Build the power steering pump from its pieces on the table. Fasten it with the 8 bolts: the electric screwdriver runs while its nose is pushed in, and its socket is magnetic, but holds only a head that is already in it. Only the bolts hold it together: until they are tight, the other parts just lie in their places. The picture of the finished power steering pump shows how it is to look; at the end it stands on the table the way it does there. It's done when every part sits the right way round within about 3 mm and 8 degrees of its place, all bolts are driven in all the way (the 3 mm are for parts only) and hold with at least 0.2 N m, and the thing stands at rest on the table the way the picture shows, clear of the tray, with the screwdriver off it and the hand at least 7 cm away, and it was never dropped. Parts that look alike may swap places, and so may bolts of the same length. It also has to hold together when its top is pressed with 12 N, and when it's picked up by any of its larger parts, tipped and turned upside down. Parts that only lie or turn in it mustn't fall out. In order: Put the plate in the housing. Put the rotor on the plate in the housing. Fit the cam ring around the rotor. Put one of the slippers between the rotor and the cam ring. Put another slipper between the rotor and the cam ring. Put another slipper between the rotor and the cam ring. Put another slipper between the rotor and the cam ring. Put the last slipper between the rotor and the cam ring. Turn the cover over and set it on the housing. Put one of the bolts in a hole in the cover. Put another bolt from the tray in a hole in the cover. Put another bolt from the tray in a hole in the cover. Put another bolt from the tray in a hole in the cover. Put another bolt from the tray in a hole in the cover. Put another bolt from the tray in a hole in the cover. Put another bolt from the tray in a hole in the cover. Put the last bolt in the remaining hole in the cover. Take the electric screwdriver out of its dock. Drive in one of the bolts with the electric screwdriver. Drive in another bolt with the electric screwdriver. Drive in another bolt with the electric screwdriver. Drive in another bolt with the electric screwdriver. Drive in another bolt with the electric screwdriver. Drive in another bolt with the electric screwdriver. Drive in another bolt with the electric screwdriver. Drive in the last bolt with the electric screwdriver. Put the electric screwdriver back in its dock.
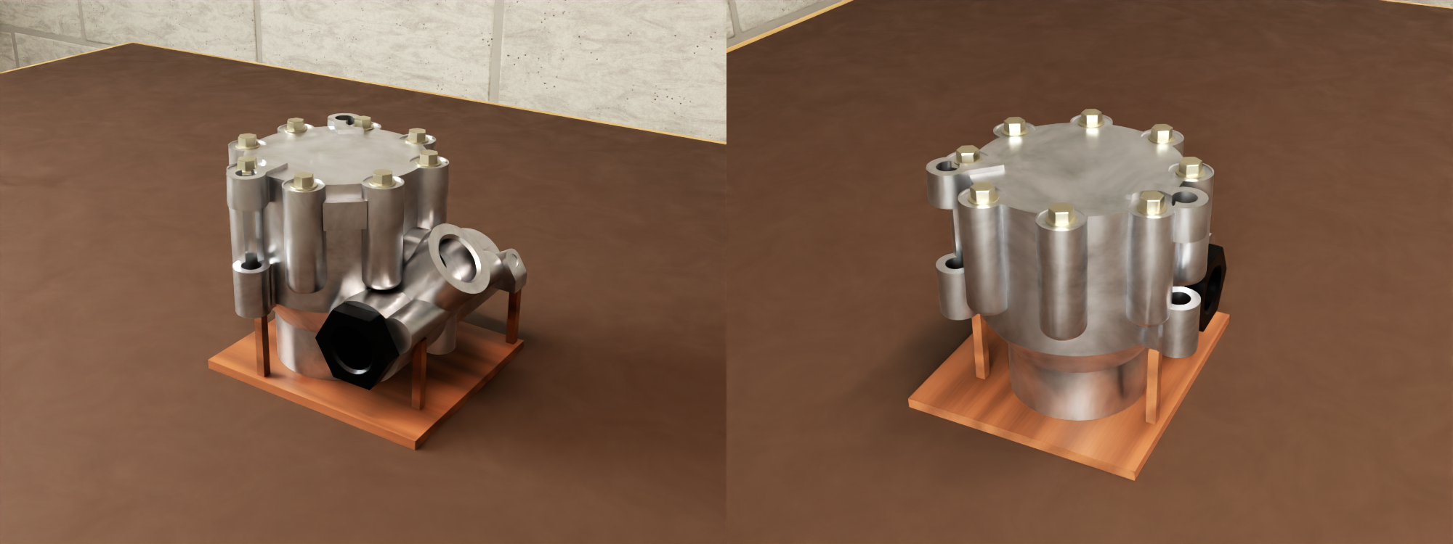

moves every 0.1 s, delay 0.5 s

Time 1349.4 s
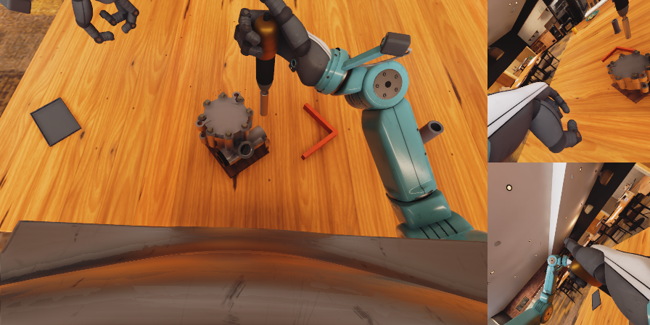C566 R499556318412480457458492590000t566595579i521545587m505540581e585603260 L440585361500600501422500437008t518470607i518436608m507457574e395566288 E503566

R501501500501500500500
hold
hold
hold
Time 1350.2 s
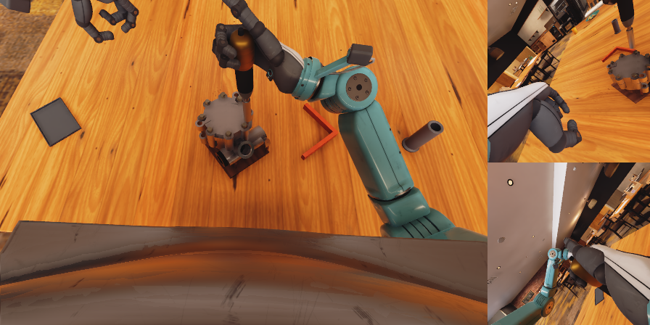C566 R493560317414479453454492588000t566595579i521545587m505540580e579604261 L440585361500600501422500437008t518470607i518436608m507457574e395566288 E503566

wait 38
R501501500500500501500
R502503500499500502500
R502504500498500503500
R502505500499500503500e500501496
R501503500499500502500
R500501500500500501500
hold
hold
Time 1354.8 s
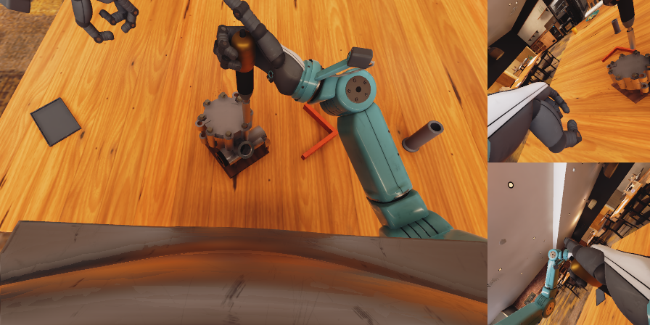C566 R494561317415477454454492589000t566595579i521545587m505539580e578605260 L440585361500600501422500437008t518470607i518436608m507457574e395566288 E503566

hold
hold
hold
hold
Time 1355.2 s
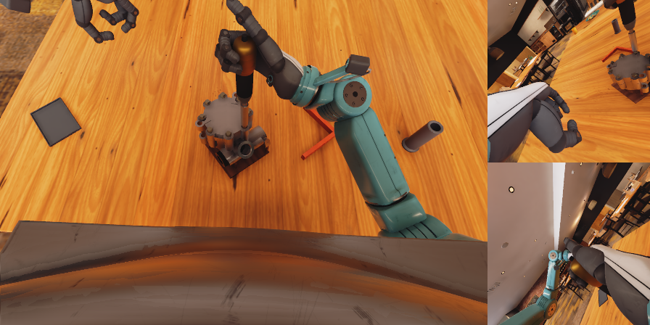C566 R494562317415473454454492589000t566595579i521545587m505539580e578605259 L440585361500600501422500437008t518470607i518436608m507457574e394566288 E503566

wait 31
R502500500
R503501499501500501500
R503502499501500502500e503500498
R503503498501499502500
R503504499e507499500
R502504499501500501500e506499500
R501505500
R500506500
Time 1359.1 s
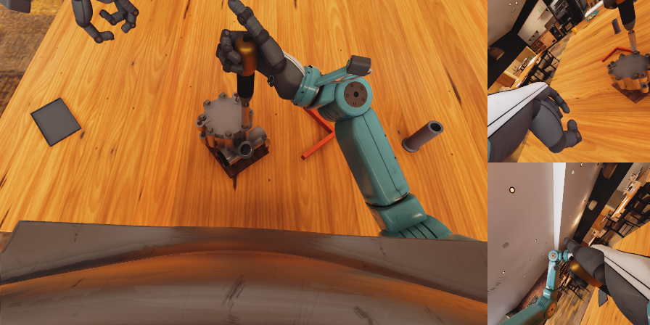C566 R495562317416473454455491589000t566595579i521545587m505539580e578605258 L440585361500600501422500437008t518470607i518436608m507457574e395566288 E503566

R500507500
R500507500
R500507501
R500507502
